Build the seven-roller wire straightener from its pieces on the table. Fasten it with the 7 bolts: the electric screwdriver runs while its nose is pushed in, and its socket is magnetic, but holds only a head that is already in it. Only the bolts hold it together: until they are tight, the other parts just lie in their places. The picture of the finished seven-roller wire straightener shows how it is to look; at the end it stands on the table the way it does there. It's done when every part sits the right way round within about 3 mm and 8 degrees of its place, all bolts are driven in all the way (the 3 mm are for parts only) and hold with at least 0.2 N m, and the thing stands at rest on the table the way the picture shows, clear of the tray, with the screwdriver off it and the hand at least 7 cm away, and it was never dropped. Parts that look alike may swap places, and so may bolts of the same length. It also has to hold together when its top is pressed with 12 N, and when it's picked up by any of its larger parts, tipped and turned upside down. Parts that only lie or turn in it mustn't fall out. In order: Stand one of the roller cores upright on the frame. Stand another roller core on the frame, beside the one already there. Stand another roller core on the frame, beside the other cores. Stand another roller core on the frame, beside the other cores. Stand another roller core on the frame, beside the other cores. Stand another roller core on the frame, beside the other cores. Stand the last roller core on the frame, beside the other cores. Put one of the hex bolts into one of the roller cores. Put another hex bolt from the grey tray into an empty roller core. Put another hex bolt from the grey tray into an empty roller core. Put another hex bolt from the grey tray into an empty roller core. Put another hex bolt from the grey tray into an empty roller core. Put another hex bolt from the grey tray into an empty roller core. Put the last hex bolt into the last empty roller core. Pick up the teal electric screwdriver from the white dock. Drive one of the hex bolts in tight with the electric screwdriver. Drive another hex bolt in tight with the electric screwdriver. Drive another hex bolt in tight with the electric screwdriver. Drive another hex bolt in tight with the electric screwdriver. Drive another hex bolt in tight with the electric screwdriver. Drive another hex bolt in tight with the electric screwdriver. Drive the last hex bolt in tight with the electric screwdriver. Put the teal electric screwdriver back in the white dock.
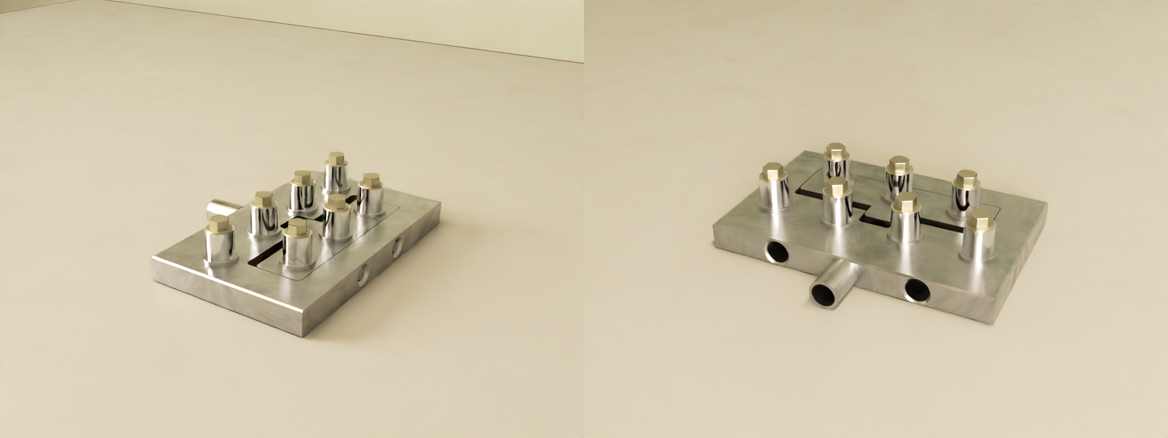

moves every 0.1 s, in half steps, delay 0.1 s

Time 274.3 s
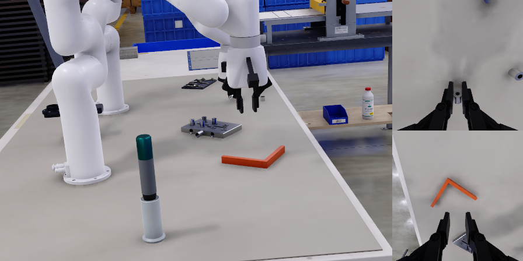C518 R525612635499600504401500487028e427511631 L523644798500600499588500453015e443518789

R488498552526446493500 L492436439488488500500
R484500554527444492500 L486444412485484501500
R484498554526444490500 L481458394481482503500
R485496556527444487500 L481466390479480503500
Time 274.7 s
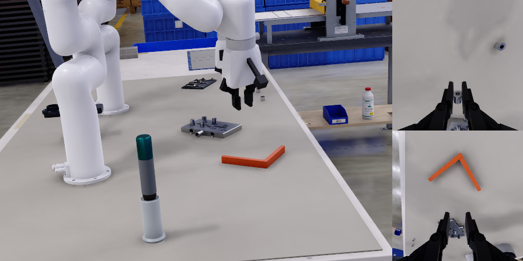C518 R522612647499597524416512446028e424511632 L521631781500599489593496463015e431514791

R488496557527444483500 L480476392479480503500
R487496555528446480500 L483478389477480504500
R487498555527446478500 L482482391478480505500
R486496553528448476500 L480482392480480504500
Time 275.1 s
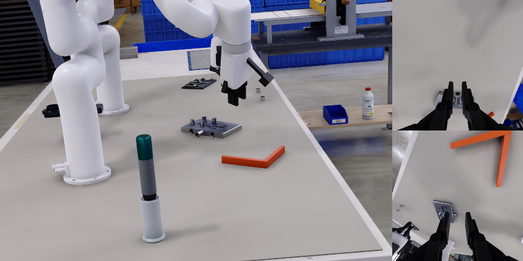C518 R519611659499591542447535423028e423511633 L516626758500596474598494479015e427513790

R484498554527450474500 L481480390480482504500
R484498554528452471500 L482482391478482505500
R485498556528452469500 L482482391479482507500
R484498554527452467500 L481480390479482507500
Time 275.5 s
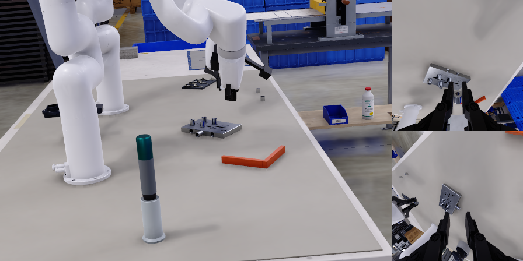C518 R516610669499583556481555419028e423511633 L512623738501592461600496491015e426513789

R484496554526454465500 L485478401482484505500
R487496555530456463500 L486482416485488506500
R487498555529458461500 L493484438490492503500
R486496553528462460500 L498488462496496500500
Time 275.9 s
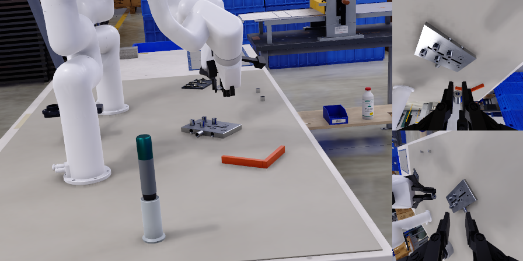C518 R513610681497571571523569432028e424511633 L509619718501587451600500502015e426513786

R486494553529464457500 L499494482
R484498554527466458500 L499498494
R486504558525472459500
R489510559520478466500
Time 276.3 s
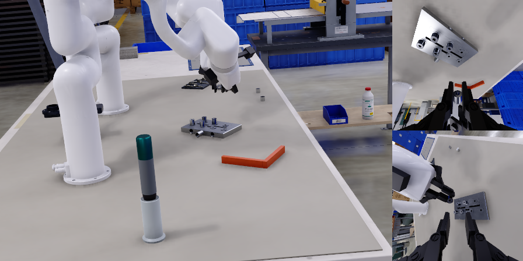C518 R511609693498556582560567456028e427511633 L509618715501587450600500503015e427513785

R492514548512488480500
R496510534506494490500
R499506514
hold
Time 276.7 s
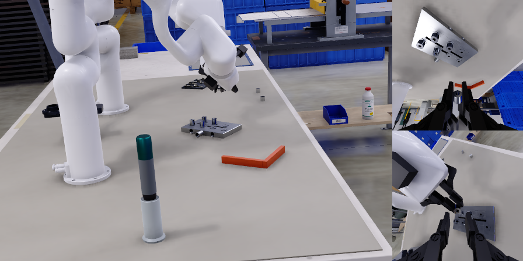C518 R509612701497550586571562466028e431512634 L509617715501587450600500503015e426513785

hold
hold
R500500500
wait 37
R501502502
R500506509
R498512517
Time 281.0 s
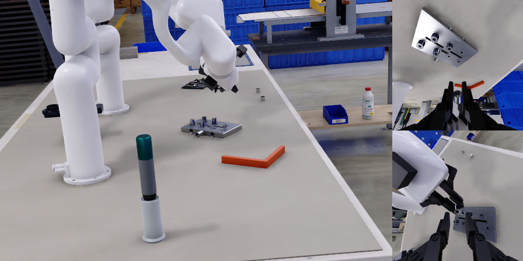C518 R509612702498550586571561466028e432512634 L509617715501587450600500503014e426513785

R497514524
R498514522
R499510519
R498508513500500500472
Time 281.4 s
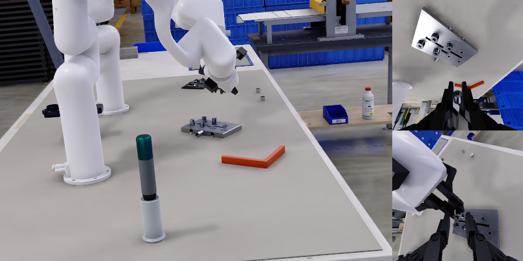C518 R509614706497550586571561466028e434513634 L509617715501587450600500503014e426513785

hold
hold
hold
hold
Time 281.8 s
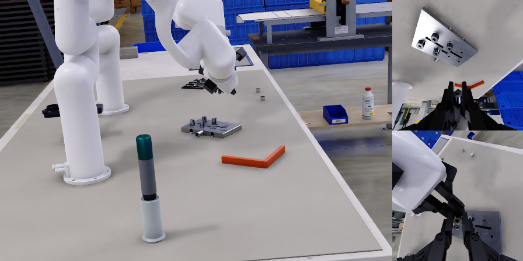C518 R509615708497550586571562466016e435513635 L509617715502587450600500503014e426513785

hold
hold
hold
hold
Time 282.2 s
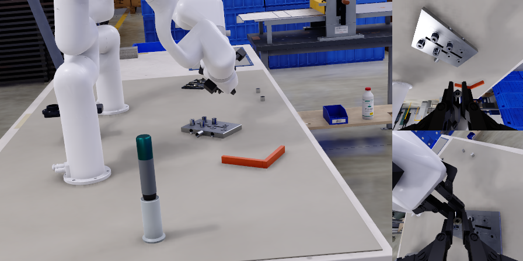C518 R509615708497550586571562466015e435513635 L509618715502587450600500503014e426513785

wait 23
L500500500500500500514
L500500500500500500513
hold
hold
hold
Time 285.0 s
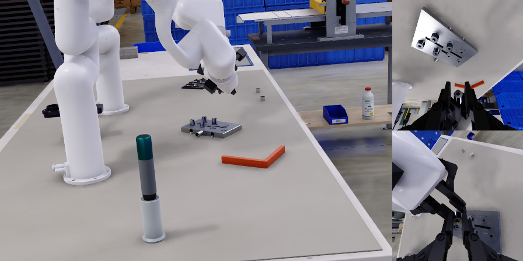C518 R509615707498550586571561466015e435513635 L509618715502587450600500503028e427513785

hold
R501498497 L500502504
R500492488 L500508513
R499496485491500500500 L503514530
R493510488474500498500 L511520549504504498500
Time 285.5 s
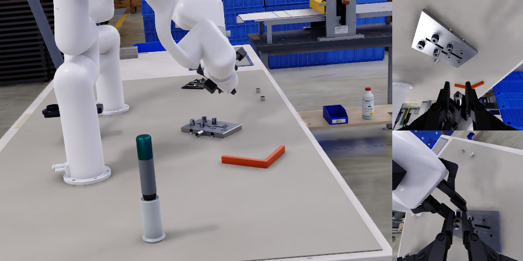C518 R509614706498551586571561466015e434513634 L509619717502587450600500503028e427513785

R487526498456500499500 L521522568508506498500
R487534500444500498500 L534522584514510497500
R487538505439500497500 L547520595518512495500
R487536505438500495500 L551516593519514494500
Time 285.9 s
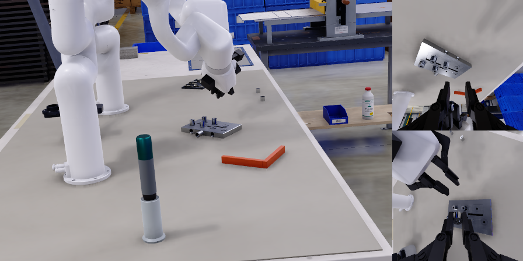C518 R507620705497575566571548449015e429512637 L515623732501590457600497497028e430514786

R485536506436500496500 L552518595520516496500
R485540506436500496500 L554516594520516496500
R488540507441500496500 L553514592520514496500
R489540504448500497500 L554514594520516496500
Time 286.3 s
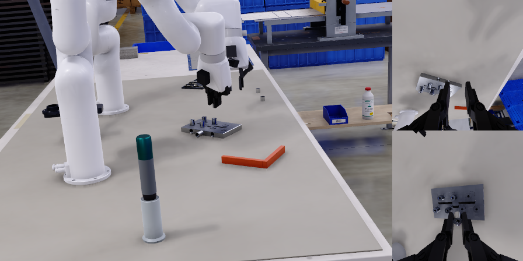C518 R504628706499596527572519433015e434513640 L526627751501595470599495485028e436516786

R491536500460500497500 L554514594521516497500
R495530498473500497500 L553516592521516497500
R498520501485500497500 L554518591521516497500
R500510500 L555520593521516500500
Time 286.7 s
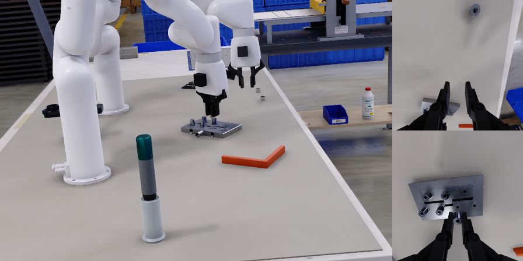C518 R502635706500600502572501431015e439516643 L536629768500598482597495475028e443519785

L551524581518516499500
L545528574518514499500
L534530559513510500500
L521528534509506500500e525520491
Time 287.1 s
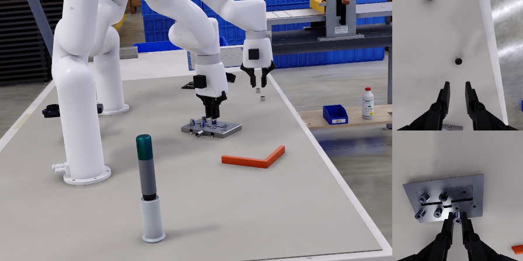C518 R502636706501600500572499431015e440516644 L548635788499600497593500463028e455526785

L510522518
hold
hold
hold
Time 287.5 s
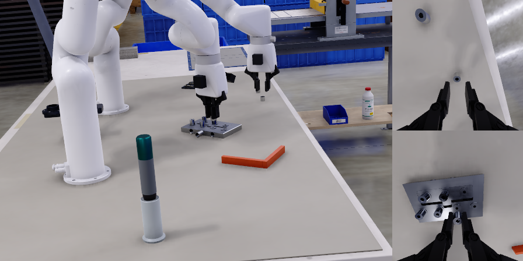C518 R502636706501600500572499431015e440516644 L550639791499600500592501461028e457528784

hold
L500500500
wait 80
R500506500 L500506500
R498516501 L499516503
R498524501 L498526505
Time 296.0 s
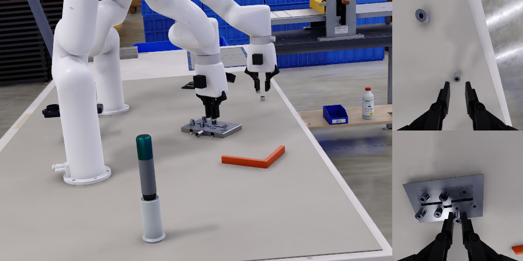C518 R502637706501600500572499431015e441516645 L550640791500600500592500461028e457528784

R498524501 L500530504
R498520501 L500526500
R498514501 L499522498
R500508500 L501512502
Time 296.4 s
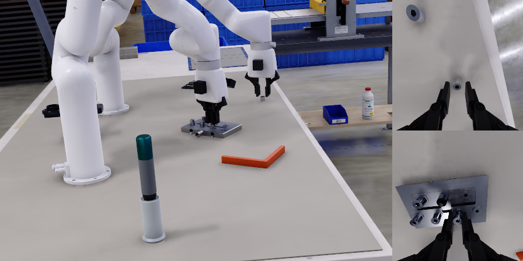C518 R502641706501600500572499431015e443518645 L550645792499600500592501461028e459530783

R503502501500500500500
L500502500499500498472
hold
hold
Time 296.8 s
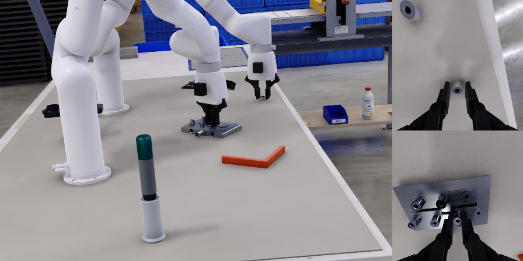C518 R502642706501600500572499431015e444518646 L550647792500600499592500461024e460531784

hold
hold
hold
hold
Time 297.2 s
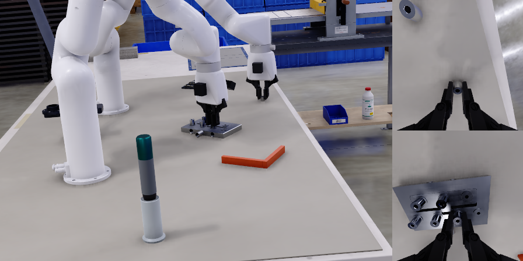C518 R502642706501600500572499431015e444518646 L550647792500600499592500461016e460531784

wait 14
R500500500500500500514
R500500500500500500509
hold
hold
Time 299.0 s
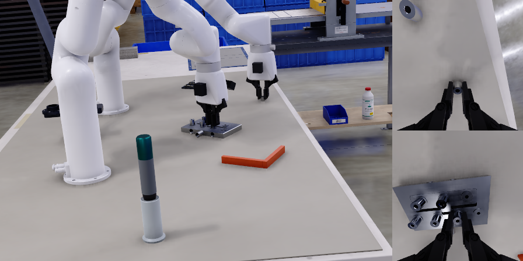C518 R502642706501600500572499431023e444518646 L550647792500600499592500461015e460531784

hold
hold
R500496500 L500494500
R500484500 L498484501
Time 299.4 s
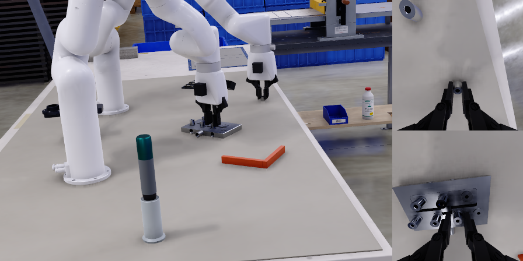C518 R502642706501600500572499431024e444518646 L549646792500600499592500461015e460530784

R501470502507500501504 L497466495497504499500
R506456503524500503500 L492448486491514500500
R511454503540498503500 L486440471480526497500
R518458504554498503500 L478448460470536496500
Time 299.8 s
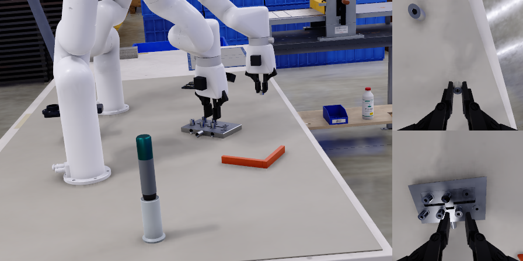C518 R504634707500599515572511432028e438515641 L548636789501600493588496452015e454526786

R515470503559500504500 L472462449462544493500
R522474499564502504500 L471470443459548488500
R520476503566500505500 L470476446459548484500
R523476504568498504500 L468484445457548480500
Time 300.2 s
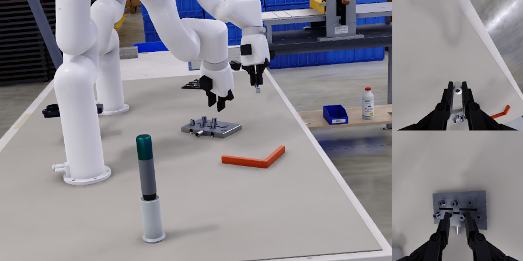C518 R507628707498583556572540443028e436514637 L542630778501594466567474430015e448521792

R523476505568498504500 L468486445458546477500
R525474504567500502500 L468486445458544473500
R523474505568500504500 L468486442457542471500
R524472507570500503500 L469486444458540468500
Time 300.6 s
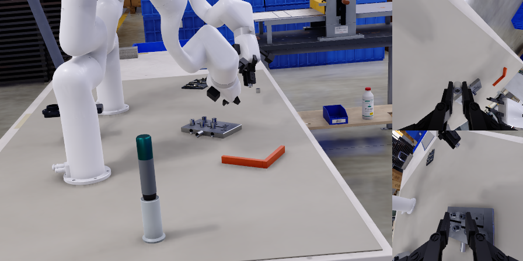C518 R512622709496548587572562469028e446517630 L535627767502580440535443426015e446519796

R523476508568500504500 L470486446458538464500
R521478514561500503500 L469486444458534461500
R515482519549500503500e574560455 L470486446457532459500
R508488523533500502500 L469484444458528457500
